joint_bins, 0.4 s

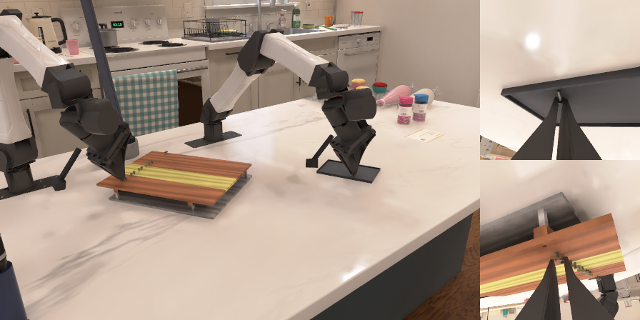R joints 24 -1 124 50 49 -78, 278 -116 817, -18 64 -75, -97 -26 1, 10. L joints -6 46 65 53 119 65, 562 403 777, 19 51 -84, -96 27 -5, 5. Camera 1176 -420 1209, -75 55 -37, 60 80 -3

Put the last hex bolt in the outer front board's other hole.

128 128 128 128 128 128 33 128 129 126 131 127 125 11
